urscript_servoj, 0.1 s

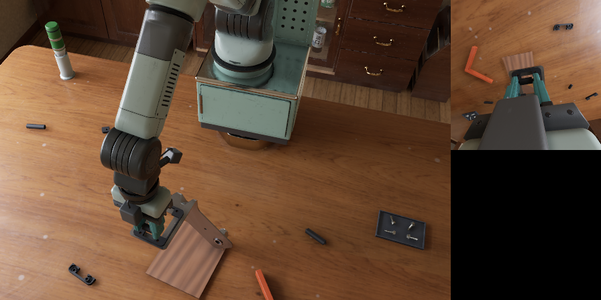R joints 5 39 -3 95 2 47 3, 513 -89 220, -1 0 -100, -19 -98 0, 31. Camera 923 170 1002, -62 -16 -77, -26 96 1
servoj([0.0809, 0.6787, -0.0475, 1.6584, 0.0391, 0.8117, 0.0439])
rq_move(171)

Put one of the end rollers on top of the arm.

servoj([0.0784, 0.6817, -0.0471, 1.6602, 0.0352, 0.8048, 0.0415])
rq_move(192)
